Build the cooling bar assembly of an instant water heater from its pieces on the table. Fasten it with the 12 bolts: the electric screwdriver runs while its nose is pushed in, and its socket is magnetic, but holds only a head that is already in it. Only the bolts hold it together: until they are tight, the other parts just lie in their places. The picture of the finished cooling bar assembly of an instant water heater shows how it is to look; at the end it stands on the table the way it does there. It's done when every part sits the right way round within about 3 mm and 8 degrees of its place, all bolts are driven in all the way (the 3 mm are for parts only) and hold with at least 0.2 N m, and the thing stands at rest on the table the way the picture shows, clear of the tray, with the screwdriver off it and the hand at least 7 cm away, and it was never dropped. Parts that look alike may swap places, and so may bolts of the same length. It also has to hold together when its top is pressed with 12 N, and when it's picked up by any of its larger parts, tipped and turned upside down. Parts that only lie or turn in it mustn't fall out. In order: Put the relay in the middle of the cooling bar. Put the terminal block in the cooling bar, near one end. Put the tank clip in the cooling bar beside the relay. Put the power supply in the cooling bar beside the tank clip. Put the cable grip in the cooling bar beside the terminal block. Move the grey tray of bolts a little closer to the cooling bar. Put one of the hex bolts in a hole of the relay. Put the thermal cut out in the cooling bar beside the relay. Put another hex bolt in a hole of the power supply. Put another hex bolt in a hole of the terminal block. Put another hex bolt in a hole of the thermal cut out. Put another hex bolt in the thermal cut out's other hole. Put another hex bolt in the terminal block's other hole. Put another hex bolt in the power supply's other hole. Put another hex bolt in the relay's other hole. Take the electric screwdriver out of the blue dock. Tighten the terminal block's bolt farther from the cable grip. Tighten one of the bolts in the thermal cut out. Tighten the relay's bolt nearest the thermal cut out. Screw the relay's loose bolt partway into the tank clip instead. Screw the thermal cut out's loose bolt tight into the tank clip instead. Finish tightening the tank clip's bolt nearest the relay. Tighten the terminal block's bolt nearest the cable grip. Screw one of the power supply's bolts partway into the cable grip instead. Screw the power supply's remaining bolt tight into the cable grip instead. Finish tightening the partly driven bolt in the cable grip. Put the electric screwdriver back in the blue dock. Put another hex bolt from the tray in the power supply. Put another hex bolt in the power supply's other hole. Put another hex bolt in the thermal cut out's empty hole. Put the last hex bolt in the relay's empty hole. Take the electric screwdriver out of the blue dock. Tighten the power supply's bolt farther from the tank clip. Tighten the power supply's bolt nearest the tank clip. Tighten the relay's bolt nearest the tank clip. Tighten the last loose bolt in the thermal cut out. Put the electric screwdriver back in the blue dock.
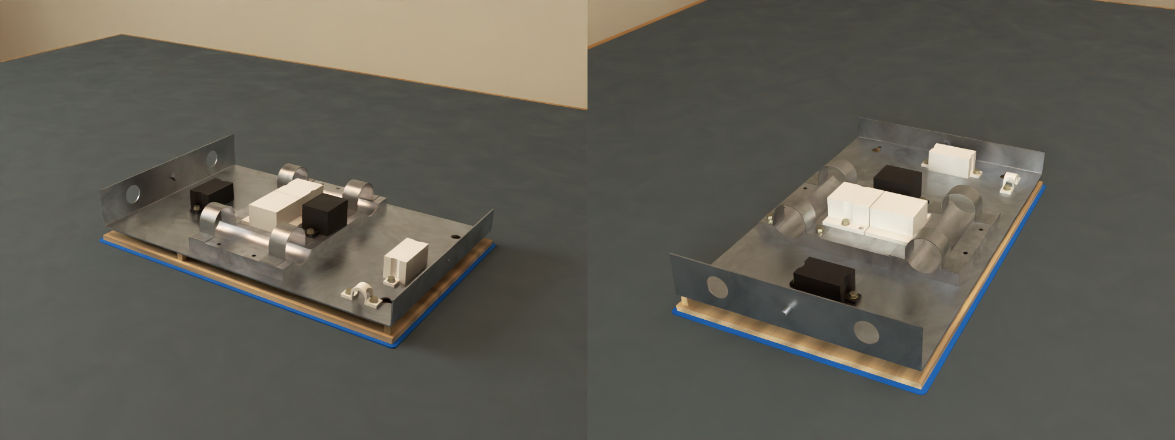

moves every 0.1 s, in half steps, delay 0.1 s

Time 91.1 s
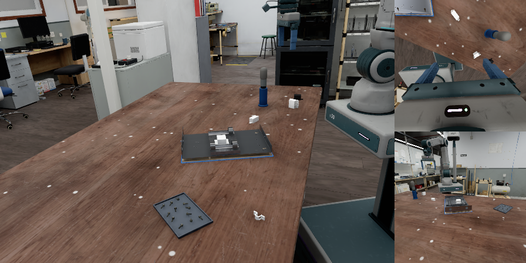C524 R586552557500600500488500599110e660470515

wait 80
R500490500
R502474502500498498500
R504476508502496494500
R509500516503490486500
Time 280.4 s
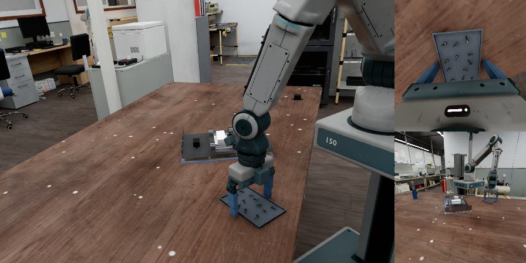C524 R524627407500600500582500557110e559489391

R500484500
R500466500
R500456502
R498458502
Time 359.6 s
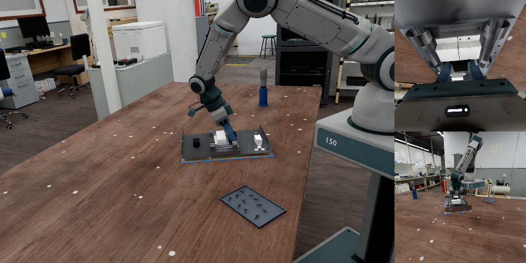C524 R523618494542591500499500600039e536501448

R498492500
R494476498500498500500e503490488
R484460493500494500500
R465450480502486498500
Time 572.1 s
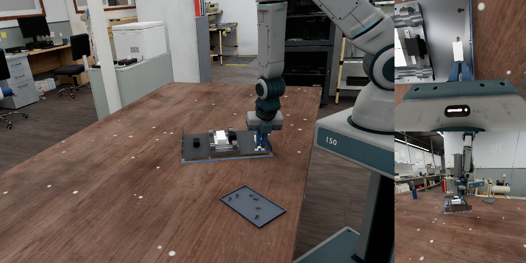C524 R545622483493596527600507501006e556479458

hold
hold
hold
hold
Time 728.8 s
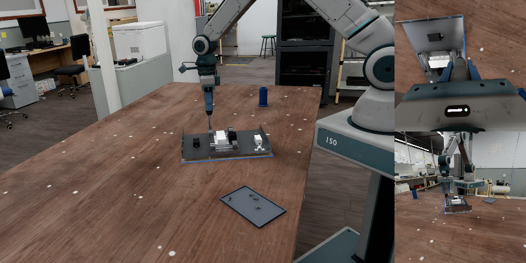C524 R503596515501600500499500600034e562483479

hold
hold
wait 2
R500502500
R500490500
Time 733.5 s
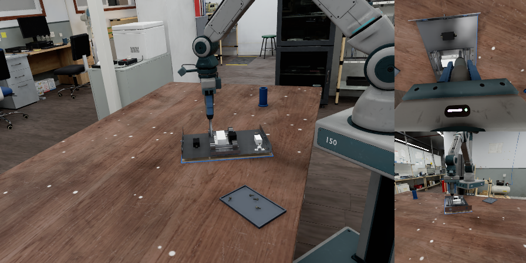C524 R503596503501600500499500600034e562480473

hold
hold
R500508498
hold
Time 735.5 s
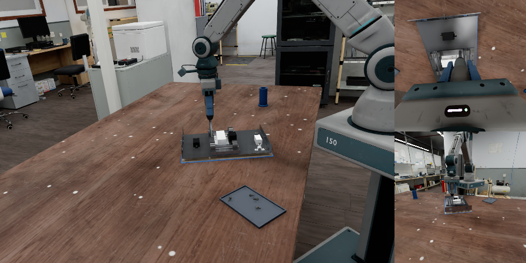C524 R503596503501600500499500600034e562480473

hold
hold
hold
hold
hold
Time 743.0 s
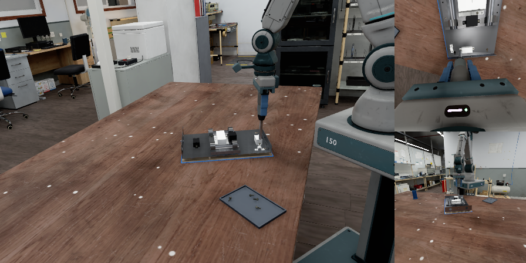C524 R547593483496600501499499600034e589460459

R504510500500500502500
R502510502500500502500
R500510504
R500508502
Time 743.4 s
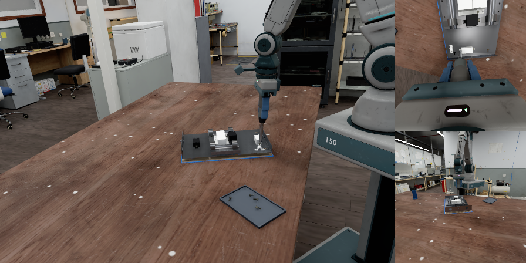C524 R547595484494600501499499600034e589460460

R498508502
R498506500
R500508500
R500510500
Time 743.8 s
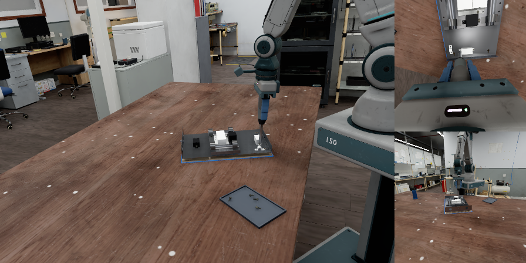C524 R547597484494600501499499600034e587461462

hold
hold
hold
R500504500500500496500
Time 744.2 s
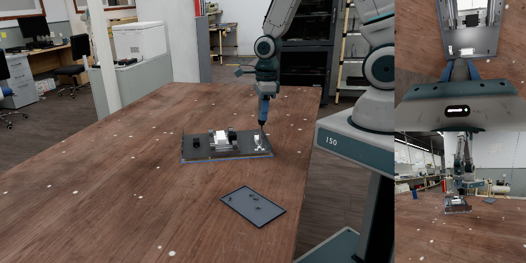C524 R547597484494600501499499600034e587461462

R496500500500500494500
R494500500500500492500
R492500500500500490500
R492500500500492492500
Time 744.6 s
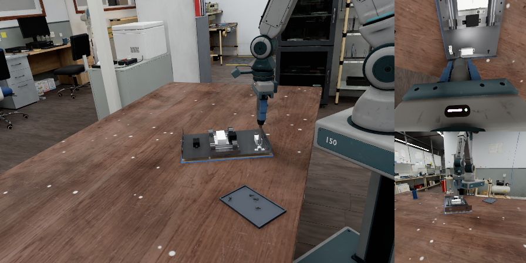C524 R546597484498600500499500600034e585462462

R496500500500478496500
R500500500500466500500
R500500500500462500500
R500500500500462500500
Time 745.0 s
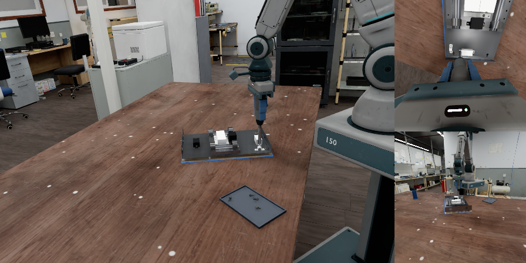C524 R545597484501600500481500598034e584463462

R500500500500462500500
R500500500500462500500
R500500500500462500500
R500500500500462500500
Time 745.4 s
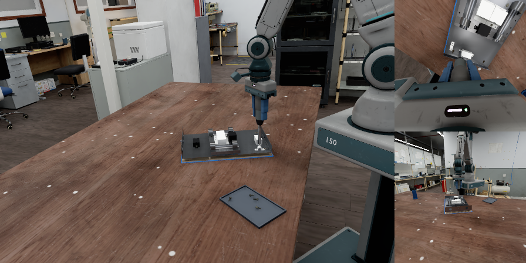C524 R545597484501600501455500589034e585463464

R500500500500464500500
R500500500500464500500
R500500500500462500500
R500500500500470500500
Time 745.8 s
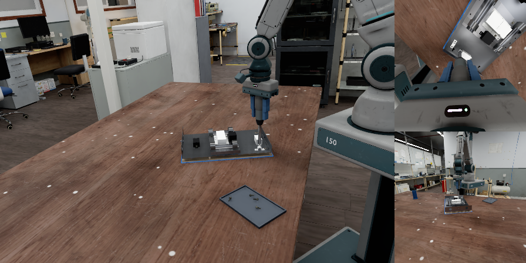C524 R545597484501600501432500573034e586463465

hold
hold
hold
hold
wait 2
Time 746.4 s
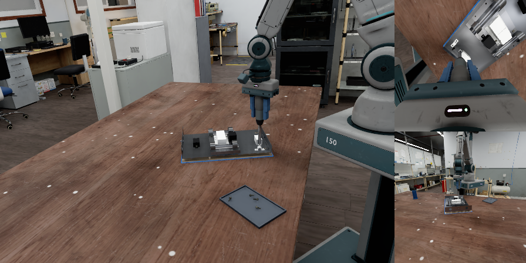C524 R545597484501600501425500566034e586463466

R500498500
hold
R500496500
hold
R500498500
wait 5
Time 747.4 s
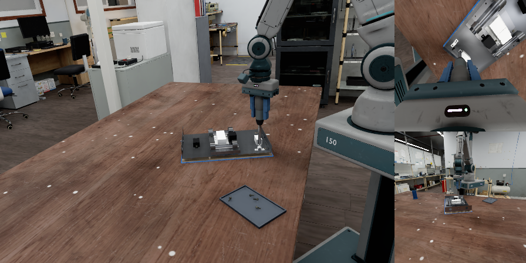C524 R545597484501600501425500567034e586463466

hold
R500498500500498500500
R500500500498494500500
R500500500498488500500
R500500500500478500500
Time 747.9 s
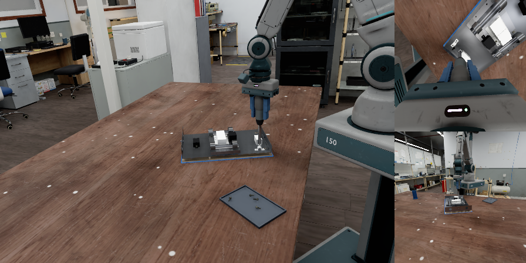C524 R545597484501600500423500564034e587463467

R500500500500470500500
R500500500500466500500
R500500500498464500500
R500502500500464500500
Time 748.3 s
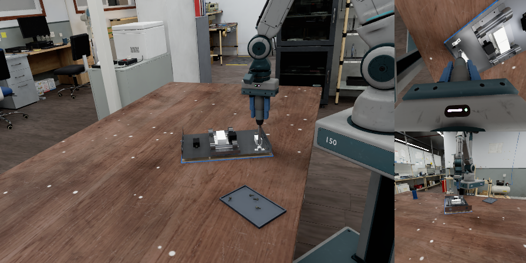C524 R545597485501600501411500546034e587463468

R500502500500464500500
R500500500500464500500
R502500500500464500500
R502500500500466500500
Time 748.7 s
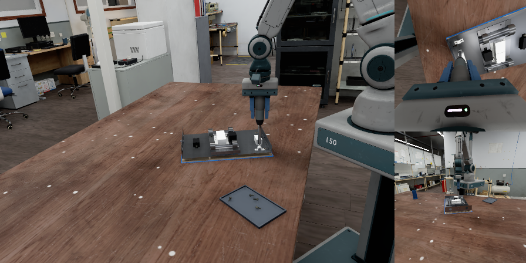C524 R545597485501600501402501520034e588463470

R502500500500466500500
R500500500500464500500
R500500500500464500500
R500500500500466500500
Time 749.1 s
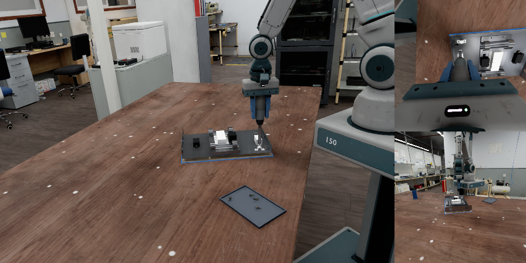C524 R545597485500600501400500494034e590464471

R502500500500466500500
R502500500500470500500
R500500500500478498500
R500500500500486498500
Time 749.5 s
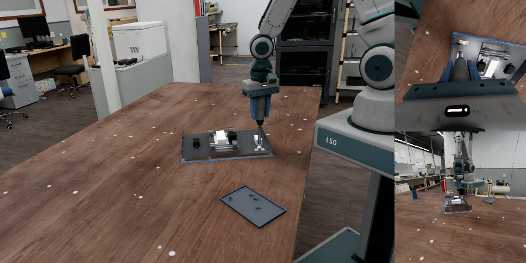C524 R545597485499600501404500472034e591464473

hold
hold
hold
hold
hold
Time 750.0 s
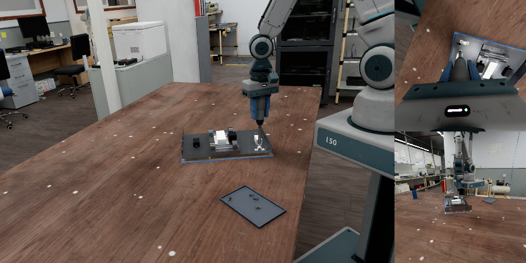C524 R545597485500600501405500468034e591464473

hold
R502498500
hold
R502496502
R500496502
R500498500
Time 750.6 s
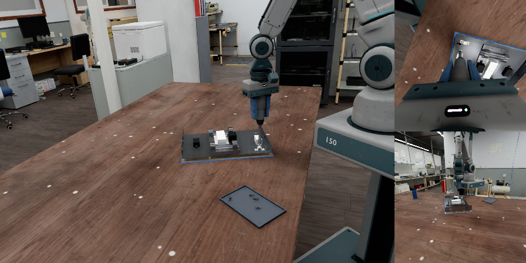C524 R545597485500600501405500468034e591464473

hold
hold
hold
hold
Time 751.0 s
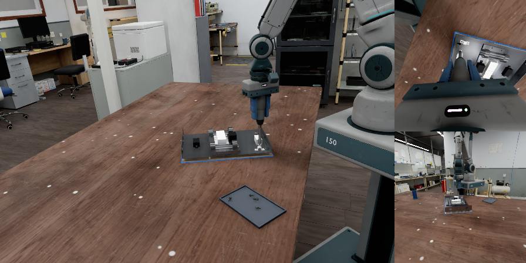C524 R545597485500600501405500468034e591464473

hold
hold
hold
R500498500500502500500
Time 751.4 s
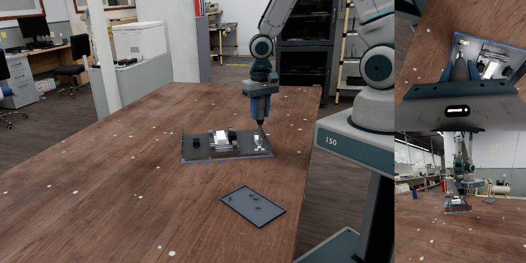C524 R545597485500600501405500468034e591464473

R500500500500508500500
R500502500500518500500
R500500500500528498500
R500500500500536498500
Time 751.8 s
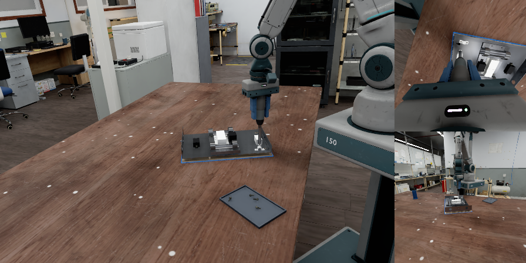C524 R545597485500600501403500477034e591464473

R500500498500540500500
R502500498500540500500
R500500498500540500500
R500500498500538500500
